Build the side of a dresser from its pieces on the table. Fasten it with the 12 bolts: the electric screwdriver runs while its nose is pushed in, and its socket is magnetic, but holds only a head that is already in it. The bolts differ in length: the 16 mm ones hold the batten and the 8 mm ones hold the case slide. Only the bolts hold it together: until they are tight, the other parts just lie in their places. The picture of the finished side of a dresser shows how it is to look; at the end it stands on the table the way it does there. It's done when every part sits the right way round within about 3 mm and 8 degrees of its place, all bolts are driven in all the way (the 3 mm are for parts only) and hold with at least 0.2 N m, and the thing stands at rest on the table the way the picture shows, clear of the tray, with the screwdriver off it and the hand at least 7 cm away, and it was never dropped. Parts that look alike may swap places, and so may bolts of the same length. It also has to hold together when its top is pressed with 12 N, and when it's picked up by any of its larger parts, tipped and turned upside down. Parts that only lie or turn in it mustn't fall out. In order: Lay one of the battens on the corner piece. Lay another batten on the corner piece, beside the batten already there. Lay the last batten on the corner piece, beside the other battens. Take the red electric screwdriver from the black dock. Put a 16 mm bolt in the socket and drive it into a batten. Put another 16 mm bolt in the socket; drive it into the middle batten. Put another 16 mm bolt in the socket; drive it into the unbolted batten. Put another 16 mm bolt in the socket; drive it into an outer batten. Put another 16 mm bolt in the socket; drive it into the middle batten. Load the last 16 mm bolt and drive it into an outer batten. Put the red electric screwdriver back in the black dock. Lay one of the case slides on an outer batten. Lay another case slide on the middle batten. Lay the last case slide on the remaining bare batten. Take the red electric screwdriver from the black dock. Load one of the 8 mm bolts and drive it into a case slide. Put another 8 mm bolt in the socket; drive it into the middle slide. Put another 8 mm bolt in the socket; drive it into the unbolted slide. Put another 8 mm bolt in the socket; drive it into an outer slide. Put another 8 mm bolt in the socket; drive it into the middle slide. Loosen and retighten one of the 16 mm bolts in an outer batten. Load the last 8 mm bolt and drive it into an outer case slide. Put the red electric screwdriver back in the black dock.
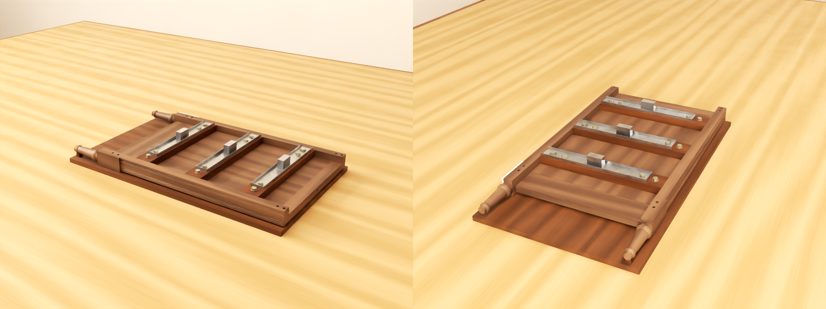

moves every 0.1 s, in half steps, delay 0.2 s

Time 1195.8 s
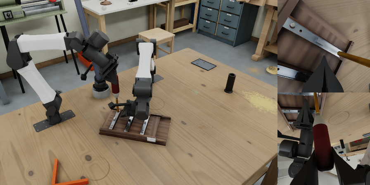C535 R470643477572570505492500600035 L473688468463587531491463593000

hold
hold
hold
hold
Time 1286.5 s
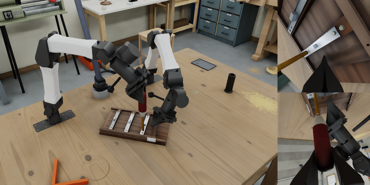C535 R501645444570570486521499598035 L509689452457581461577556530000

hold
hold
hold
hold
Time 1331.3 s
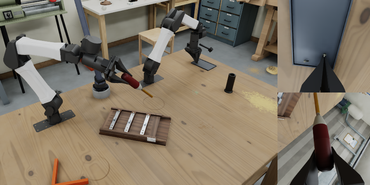C535 R487630460591533477539440569035 L595694615501600499420500440002

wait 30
R517466500500500483500 L500498500
R521468501 L500492500
R536472509495494479500 L500482494500502500500
R557476522490486473500 L503470486500504500500
R570482534484480468500 L509462464497510500500
R574484544481478465500 L520462439494518497500
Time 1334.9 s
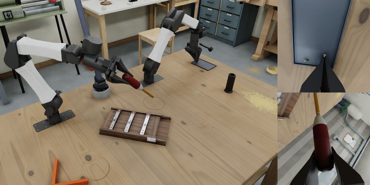C535 R488631461592532478538440571035 L595693615500600499420500440002

R564482543483480466500 L527470412493526496500
R550478535488484469500 L528482391491532494500
R534470522494490475500 L525490377489536495500
L519496365487538496500
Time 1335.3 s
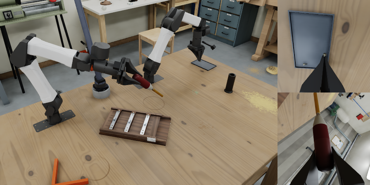C535 R499635468597520487522446581035 L599686606502600497414500448002

L512496364487538496500
L504494370489538497500
L495492376489538497500
L487494379489536497500
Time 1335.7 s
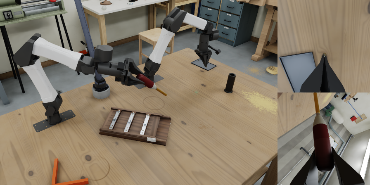C535 R502636470598517491517447583035 L603684580503599489404500471002

L480494380487536499500
L476494382487536499500
L469492386489536500500
L460492386489536500500
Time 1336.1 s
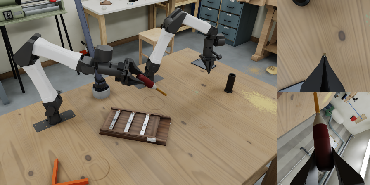C535 R502636470598517491517447583035 L601682557502598481400501494002

L453490390489536500500
L446488395487536502500
L441488400487536502500
L435492403487536502500
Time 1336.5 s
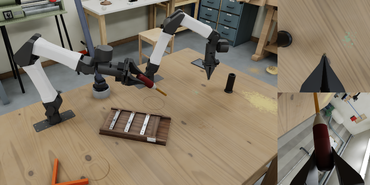C535 R502636470598517491517447583035 L594680536497596474402502518002

L426494409487536502500
L424494415489536503500
L418492421489536503500
L414490425489536503500
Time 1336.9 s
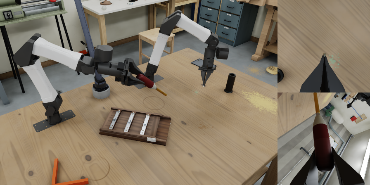C535 R502636470598517491517447583035 L582679517489594468408503540002

L407488432489536503500
L397488436489538506500
L395492445489538506500
L399496452489538506500
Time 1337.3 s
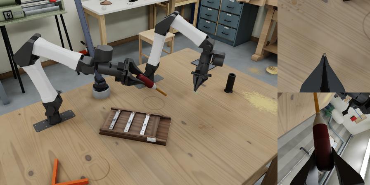C535 R502636470598517491517447583035 L566677503480591465420505560002

L406494462490534504500
L410488469492528506500
L422486474494522506500
L437486478496514504500
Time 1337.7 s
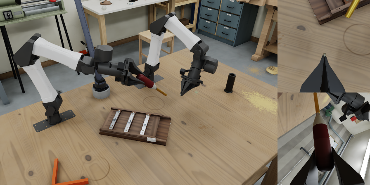C535 R502636470598517491517447583035 L547675493468588465437508577002

L456488485499508501500
L473490491
L486492495
L494496497499500501500
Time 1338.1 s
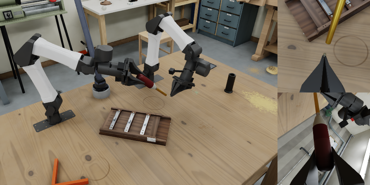C535 R502636470598517491517447583035 L534673489462586467446509583002

hold
L497500500
hold
hold
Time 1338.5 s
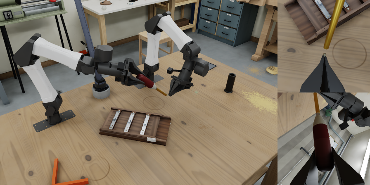C535 R502636470598517491517447583035 L533672488462586466446509584002

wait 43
L499498499
L496498496
L493496493
L490496493
L490496493
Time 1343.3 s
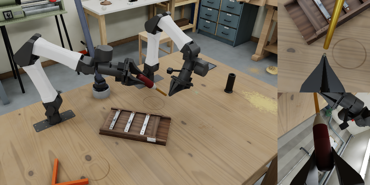C535 R502637470598517491517447583035 L532672488462586466446509583002

L493496493
L493496493
hold
L499496496
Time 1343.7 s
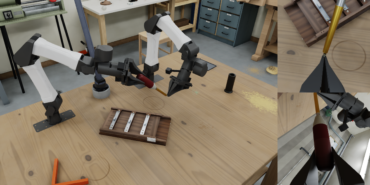C535 R502637470598517491517447583035 L531672487462586467446508584002

L499496499
hold
L500498497
hold
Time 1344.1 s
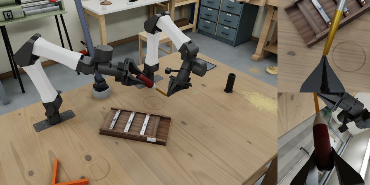C535 R502637470598517491517447583035 L530671486462586466446509584002

L500498497
L500496500499498499500
L500496500493490496500
L500498497489486495500
L500498497496496499500
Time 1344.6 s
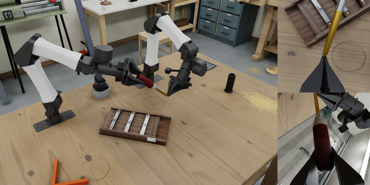C535 R502636470598517491517447583035 L530671486462586466446509583002

L500498500507510504500
L500496500516518510500
L500498500516518510500
L500500500506506503500
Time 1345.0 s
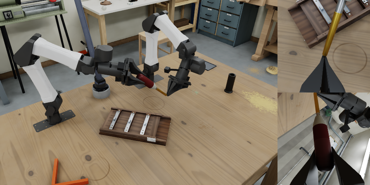C535 R503636470598516491516448584035 L530670486464586464444511582002

L501500499493492496500
L501500499490490493500
L499500499494494497500
hold
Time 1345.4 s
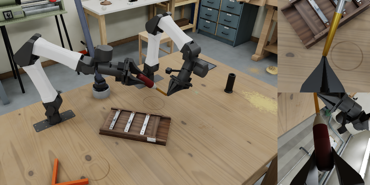C535 R503636470598516491516448584035 L530670486460587469448506585002

hold
hold
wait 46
L500498500499500501514
L500498500499500501509
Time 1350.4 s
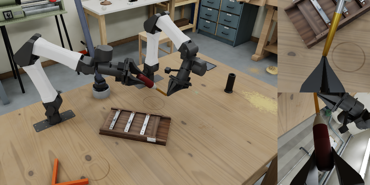C535 R503636470598516491516448584035 L530670486462586467446509584002

hold
L501496501
L504492504500500500500
R510464501500500486500 L509488506499504499500
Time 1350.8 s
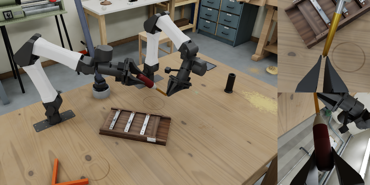C535 R503636470598516491516448584035 L530670486462586466446509584011

R510466498498500487500 L511486505497510497500
R510470487491500497500 L510488498493522493503
R507472476483500509500 L504490487489534489500
R495476459473498524500 L491498469480548483497
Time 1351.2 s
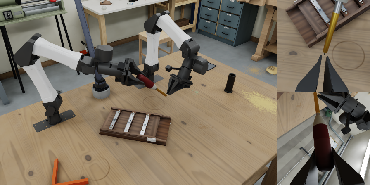C535 R503637470598518491517449584035 L531668487462586466448510585011

R479480447465496536500 L474506452474560481500
R458476443462492544500 L462514447471564481497
R441470446465488547500 L457518447471564483500
R437472453471488541500 L450518446470566482500
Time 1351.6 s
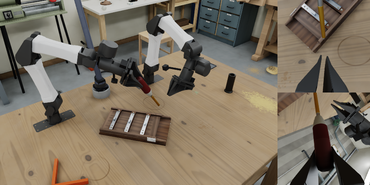C535 R499638464592538488525468591035 L530668482461586468476525594011

R443482461478488534500 L444518443469568481500
R466492469485490519500 L438518443467568482500
R490500473492494506500 L434520444466568484497
R508500480 L433522446467568485500
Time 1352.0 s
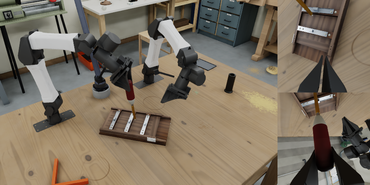C535 R485638454574565484524496597035 L520671472458585469521543588006

R517498486 L431526450467566485500
R520494491 L427528452467566485500
L426530453466564486500
L429532456469560489500
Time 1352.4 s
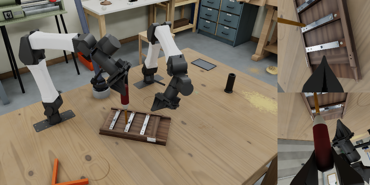C535 R482641451570570484522500598035 L508675462454584470560554559000

R515484496 L436536463472550492500
L450538474480536495500
L467536485487522496500
L483530495494512497500
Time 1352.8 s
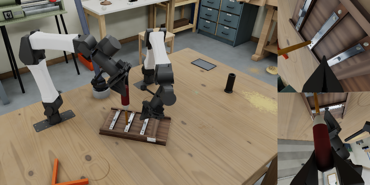C535 R483641450570570484522500598035 L494682454450582472581556519000

L493524499
hold
hold
hold
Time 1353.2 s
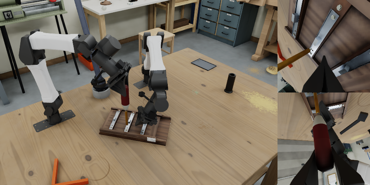C535 R482641450570570484522500597035 L490688452448581473583555508000

hold
hold
hold
hold
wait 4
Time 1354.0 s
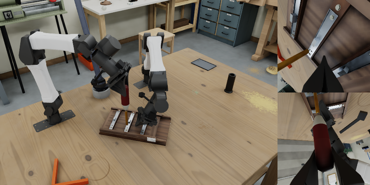C535 R482641450570570484522500597035 L490688452448581473583555508000

hold
hold
hold
hold
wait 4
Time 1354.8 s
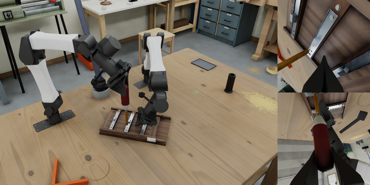C535 R482641450570570484522500597035 L490688452448581473583555508000

hold
hold
hold
hold
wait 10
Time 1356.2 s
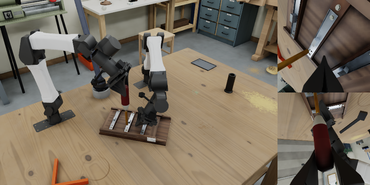C535 R482641450570570484522500597035 L490688452448581473583555508000

hold
hold
hold
hold
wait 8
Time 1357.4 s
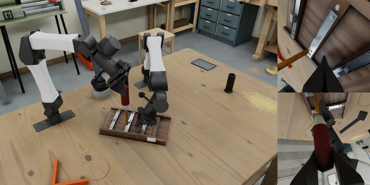C535 R482641450570570484522500597035 L490688452448581473583555508000

hold
hold
hold
hold
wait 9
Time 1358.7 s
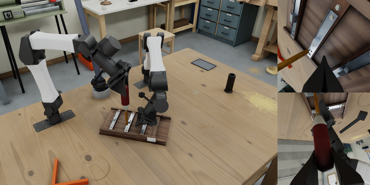C535 R482641450570570484522500597035 L490688452448581473583555508000

hold
hold
hold
hold
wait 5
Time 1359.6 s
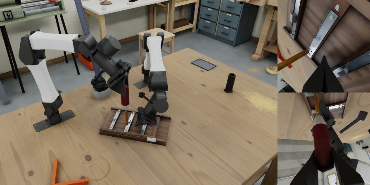C535 R482641450570570484522500597035 L490688452448581473583555508000

hold
hold
hold
hold
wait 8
